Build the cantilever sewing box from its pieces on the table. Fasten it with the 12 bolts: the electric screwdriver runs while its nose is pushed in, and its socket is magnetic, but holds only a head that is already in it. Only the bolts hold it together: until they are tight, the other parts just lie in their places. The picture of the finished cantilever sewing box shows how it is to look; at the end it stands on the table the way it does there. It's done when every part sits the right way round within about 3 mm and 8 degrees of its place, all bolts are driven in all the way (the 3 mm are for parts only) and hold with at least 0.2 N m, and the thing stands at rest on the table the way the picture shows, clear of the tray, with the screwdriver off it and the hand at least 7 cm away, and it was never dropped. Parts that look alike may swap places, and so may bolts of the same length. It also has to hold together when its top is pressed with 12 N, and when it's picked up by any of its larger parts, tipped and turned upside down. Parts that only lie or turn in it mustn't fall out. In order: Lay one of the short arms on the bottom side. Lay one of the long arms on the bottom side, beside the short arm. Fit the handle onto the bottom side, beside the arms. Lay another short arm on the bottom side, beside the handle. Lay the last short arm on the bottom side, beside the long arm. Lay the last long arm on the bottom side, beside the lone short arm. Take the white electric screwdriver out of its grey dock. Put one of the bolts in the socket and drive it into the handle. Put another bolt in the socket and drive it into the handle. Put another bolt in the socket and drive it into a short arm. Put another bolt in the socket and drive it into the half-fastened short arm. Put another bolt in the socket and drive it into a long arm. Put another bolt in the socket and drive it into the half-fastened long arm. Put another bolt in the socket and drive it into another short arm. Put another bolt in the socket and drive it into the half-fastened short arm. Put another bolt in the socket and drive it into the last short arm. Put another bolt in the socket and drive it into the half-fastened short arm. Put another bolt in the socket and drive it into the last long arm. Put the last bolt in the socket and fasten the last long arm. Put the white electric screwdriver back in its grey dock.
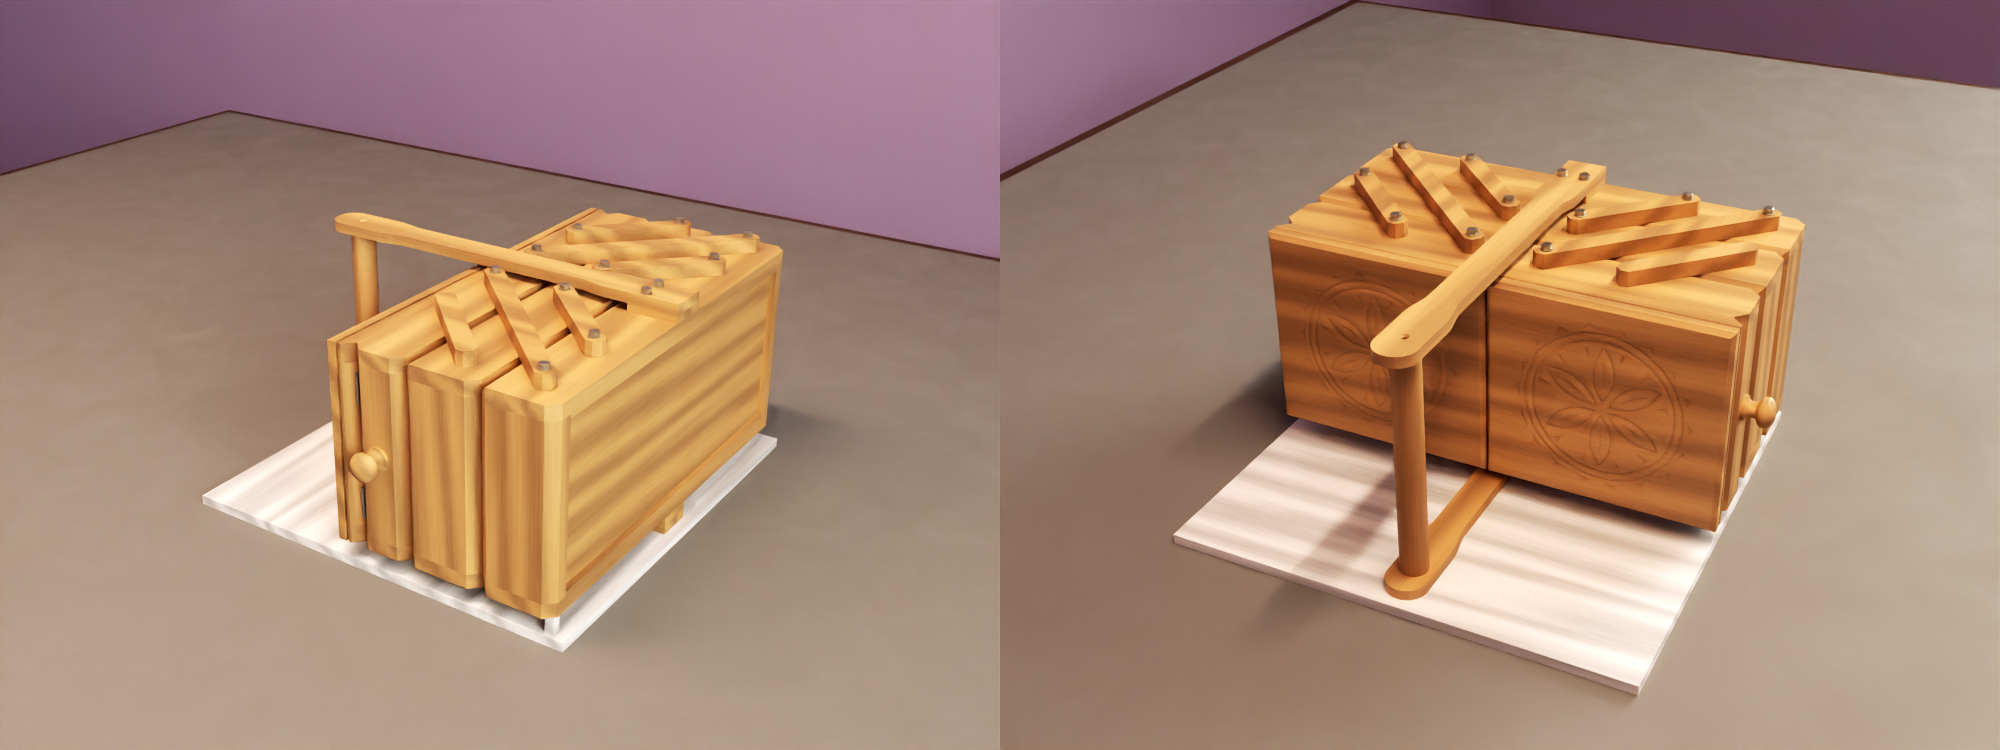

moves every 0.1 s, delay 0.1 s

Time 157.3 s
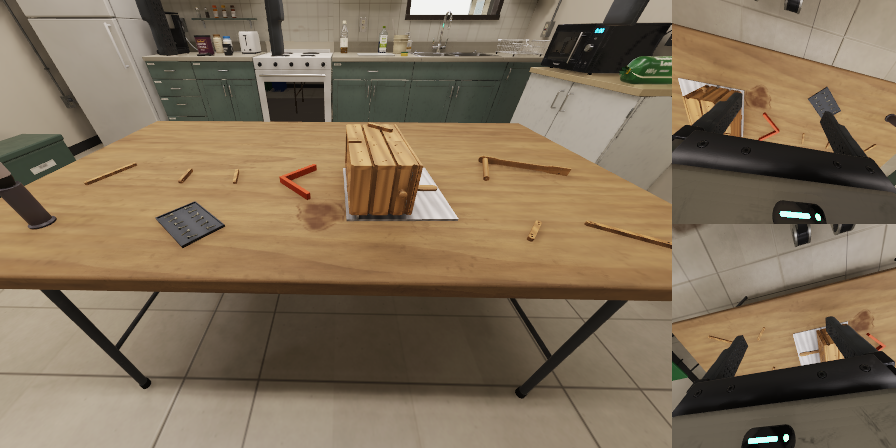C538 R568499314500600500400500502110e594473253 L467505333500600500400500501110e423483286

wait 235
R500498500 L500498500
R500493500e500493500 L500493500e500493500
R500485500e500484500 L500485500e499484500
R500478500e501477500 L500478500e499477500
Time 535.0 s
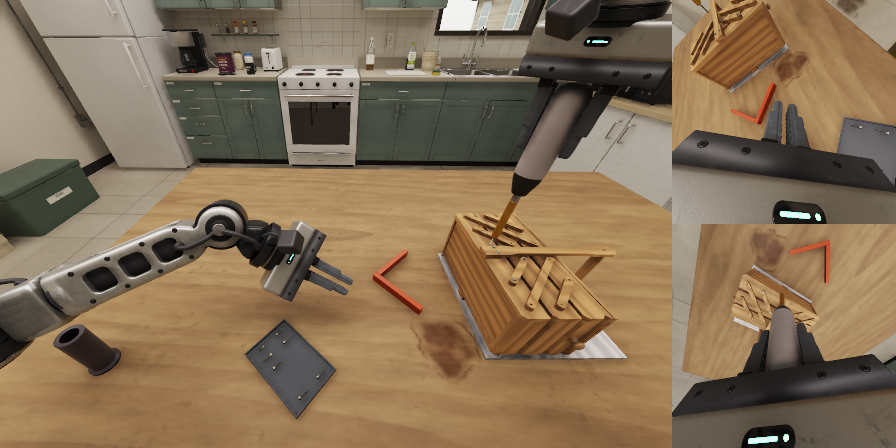C538 R571531330509599509430500572035e609501272 L500588314575566498446559441007e397564283

R551502504 L477521487522523520500
R548502503 L477520487520525520500
R544505503 L477521488518526520500
R535508502 L477521489516527520500
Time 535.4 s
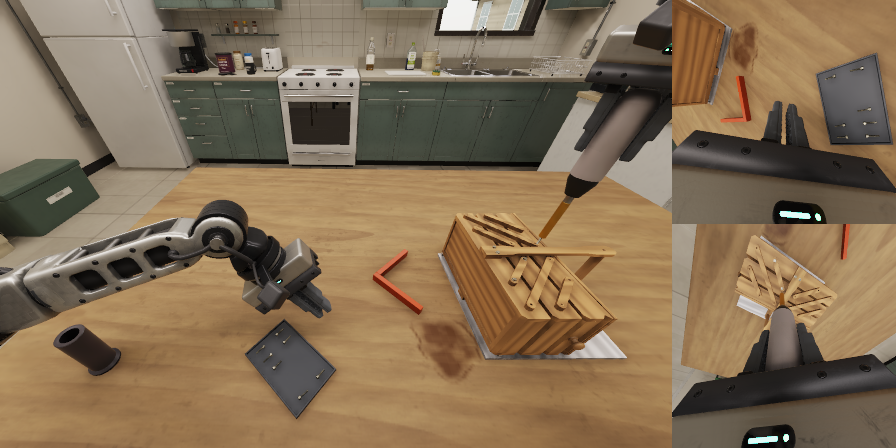C538 R592533331509599509430500572035e615506266 L491597309551586498415550484007e396559284

R525510501 L477520489514528520500
R514511501 L476519488512529520500
R506510501 L476518488509529520500
R501507500 L477518489507528519500
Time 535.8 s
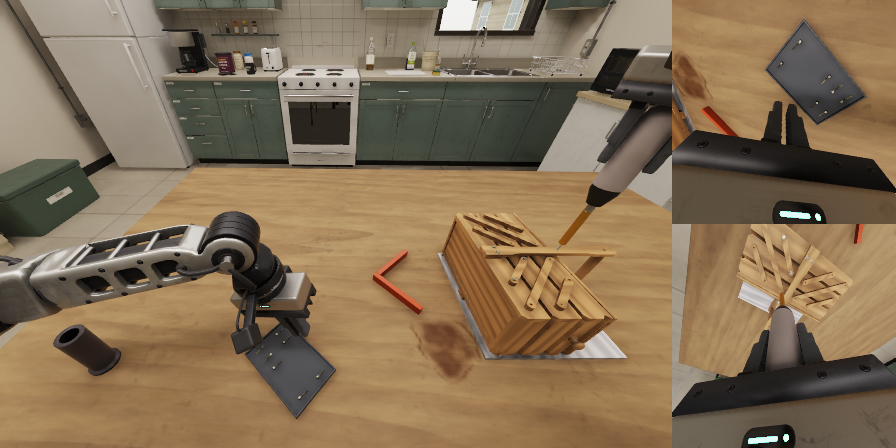C538 R599538332509599509430500572035e617509264 L481605304523597499407523530007e398556288

R500503500 L480519490505526517500
L484519491503521514500
L488519494501515510500
L493516496501509506500
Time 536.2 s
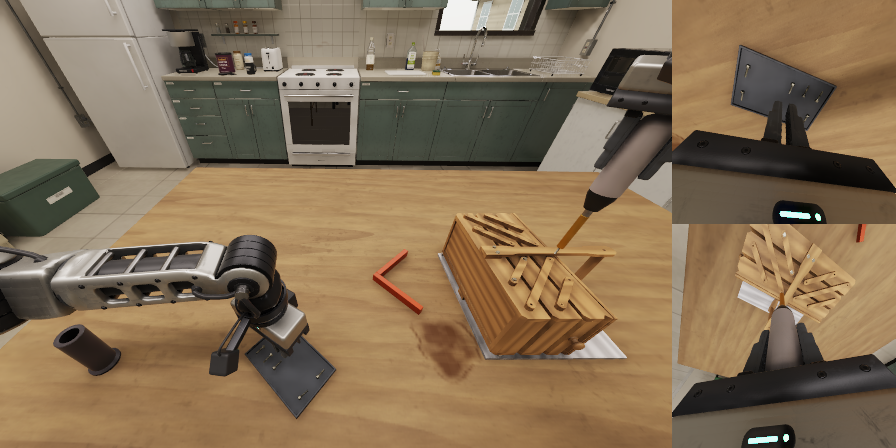C538 R599539332509599509430500572035e618510263 L474613301503600500419502558007e401556290

L496513498500504503500
L499509499500501501500
L500505500
hold
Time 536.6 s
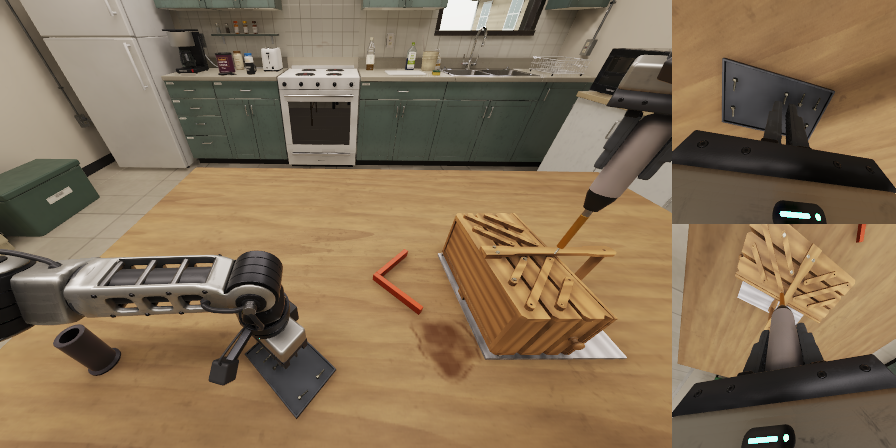C538 R599539332509599509431500572035e618510263 L473617300500600500421500561007e402558290

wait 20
R499500500 L499501500
R499501499 L499502499
R500503499 L499503498
R500503499 L499503497
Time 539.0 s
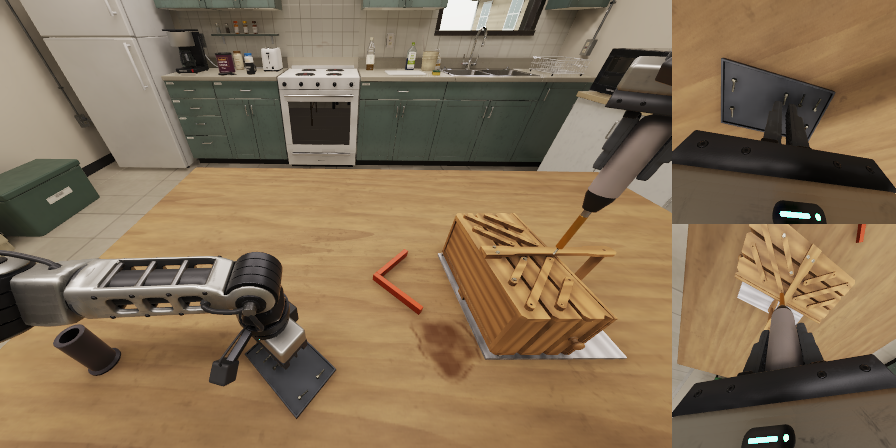C538 R599540332509599509431500572035e618510263 L472618300500600500421500561007e401558290

R500504499 L498504498
R499503499 L498504498
R500502499 L499504499
R500501500 L500504500
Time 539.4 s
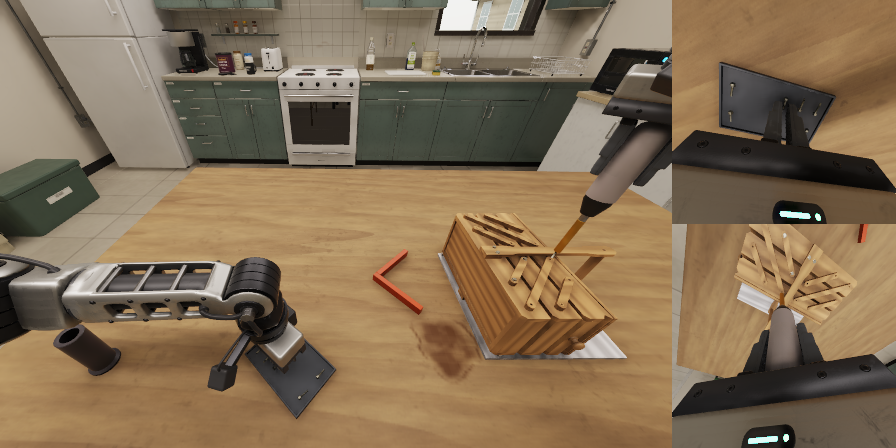C538 R599542332509599509430500572035e618511263 L472619299500600500421500561007e401559289

R500501500 L500503500
L500502500
R500500500
R499500500 L500501500500500500493
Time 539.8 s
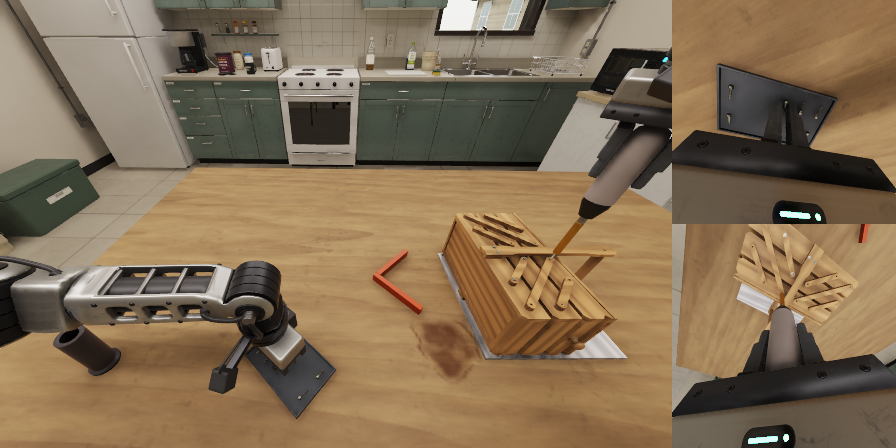C538 R599543332509599509431500572035e619511263 L472621299500600500421500561007e401559289

R499501500
R500501500
R500501500 L500500500
hold
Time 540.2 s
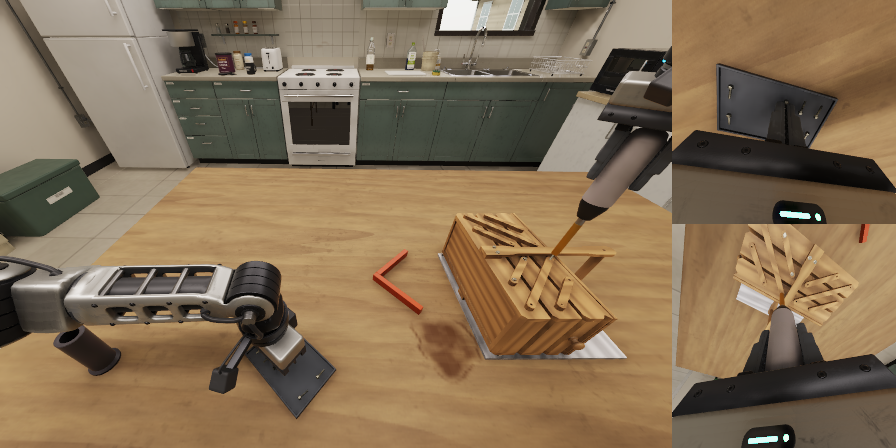C538 R599543332509599509431500572035e619512263 L472621299500600500421500561001e401559289

hold
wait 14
R500500500e500497499
R500502500 L500498500
R500503499 L501495500
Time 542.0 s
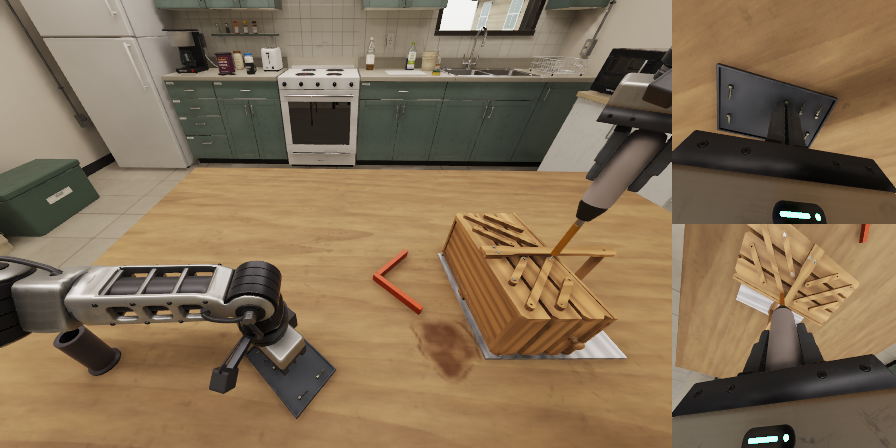C538 R599544332509599509430500572035e619512262 L472621299500600500421500561001e401559289

R500504499 L502491501500498499500
R500504500 L505486502500494496500
R500505500 L509483503499489493500
R500506500 L515482507497483488500
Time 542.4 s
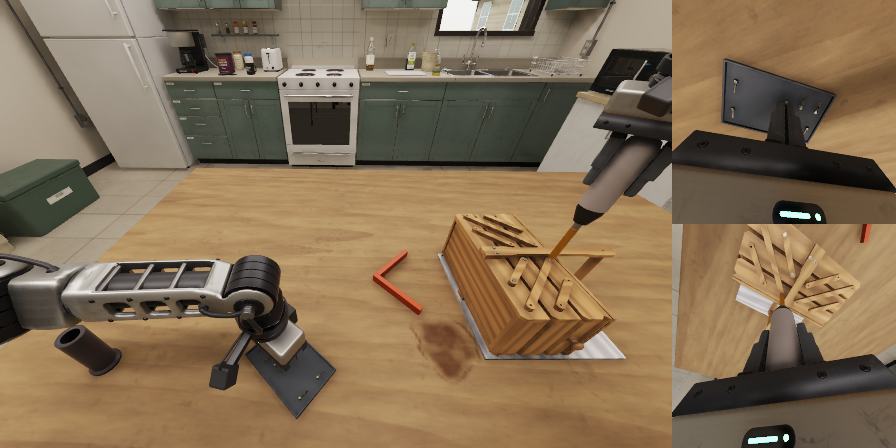C538 R599546332509599509430500572035e619512262 L474616300504600500418503557001e400558289

L520481509496477485500
L524481510494473483500
L526481511492472481500
L527481512490472480500
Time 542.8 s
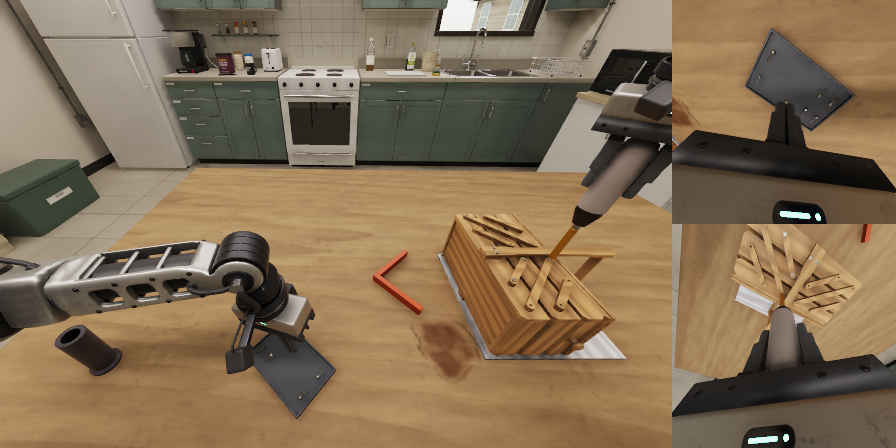C538 R599546332509599509430500572035e619513262 L482608304526597498406526524001e398559287

L528480512488472480500
R501504500 L528479512486472481500
L527479512484473480500e499507497
R500505500 L526479512481475480500
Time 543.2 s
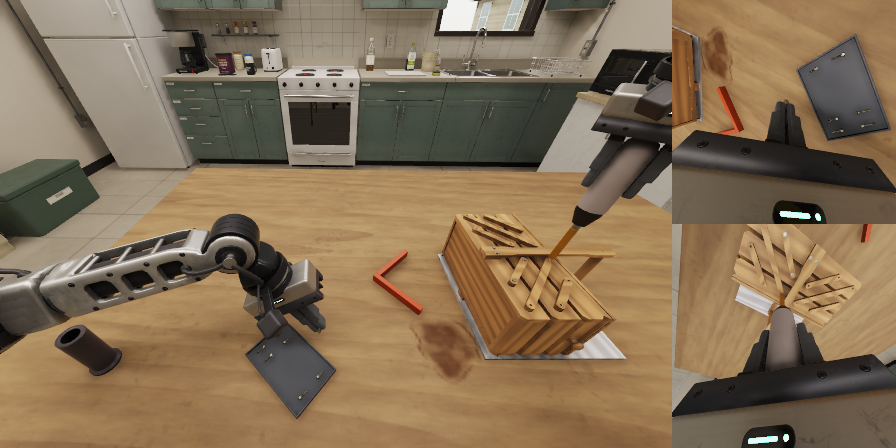C538 R599546332509599509430500572035e619513262 L494599309553585498417552479001e398562285

L526478513479476480500
L526477513478477480500
L526478512477479480500
L525478512475482481500
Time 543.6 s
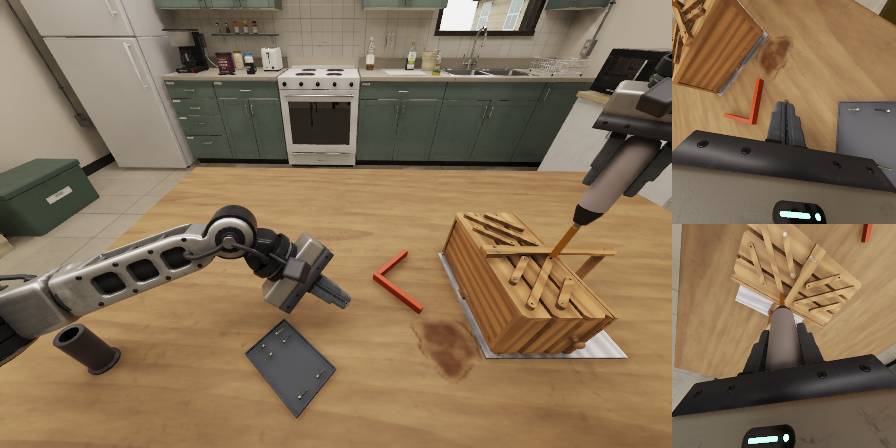C538 R599546332510599509430500572035e619512262 L505589314577564498449559437001e400567284

L525478512474483481500
L524477512473485481500
L523478511472487481500
R501505500 L522478511473490482500
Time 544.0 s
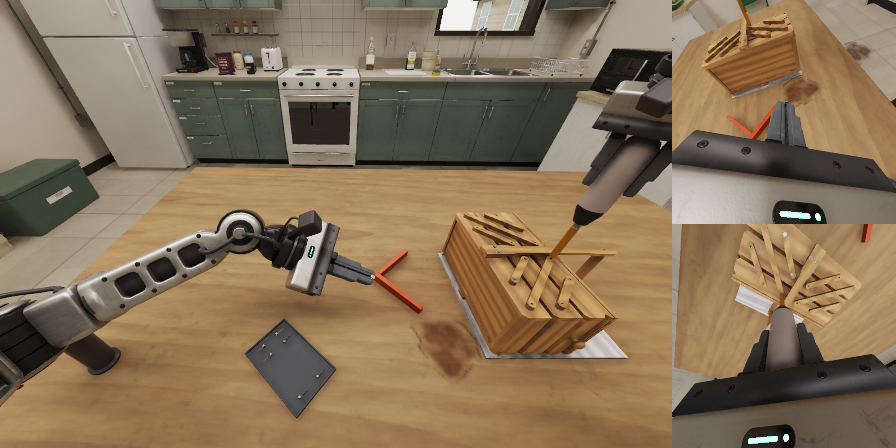C538 R599546332510599509430500572035e619512262 L515580319592539497482538409001e406573283

L521480510475492483500
L517484508479494486500
L512488506484496490500
L507493505490498494500
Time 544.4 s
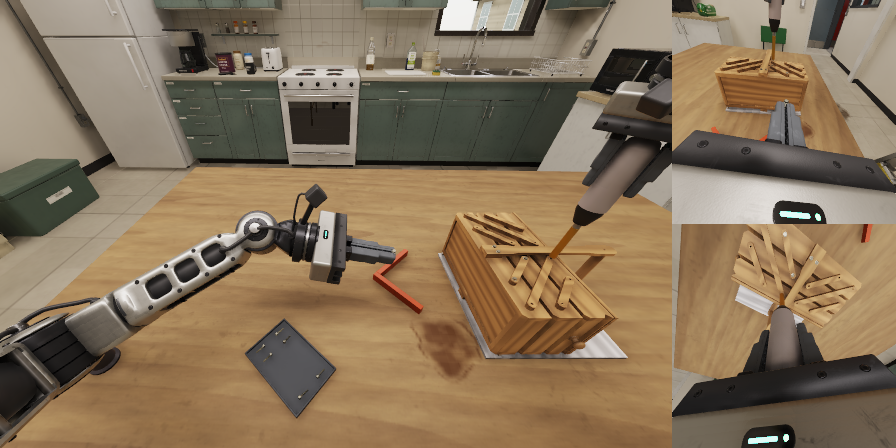C538 R599546332509599509430500572035e619513262 L523572323599516498497506400001e412579283

L504496503496499497500
hold
L501500500500500499500
hold
